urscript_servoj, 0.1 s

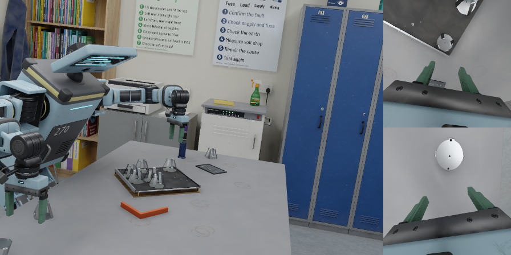R joints 110 90 -83 87 -90 87 84, 407 -629 114, 1 0 -100, -100 -6 -1, 96. L joints 123 60 -84 104 -87 97 -74, 501 334 182, 0 0 -100, -88 48 0, 58. Torso joints 366. Base. Camera 1172 -1568 649, -29 94 -20, 94 32 11
servoj([1.9190, 1.5682, -1.4404, 1.5234, -1.5676, 1.5260, 1.4698]) # right
rq_move(33) # right
servoj([2.1415, 1.0423, -1.4722, 1.8145, -1.5150, 1.6962, -1.2951]) # left
rq_move(122) # left
set_torso([0.366])
set_base([0.000, 0.000, 0.0000])

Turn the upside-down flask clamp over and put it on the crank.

servoj([1.8982, 1.5618, -1.4232, 1.3624, -1.5605, 1.5234, 1.5207]) # right
rq_move(24) # right
servoj([2.1415, 1.0417, -1.4725, 1.8137, -1.5152, 1.6966, -1.2953]) # left
set_base([0.000, 0.000, 0.0001])
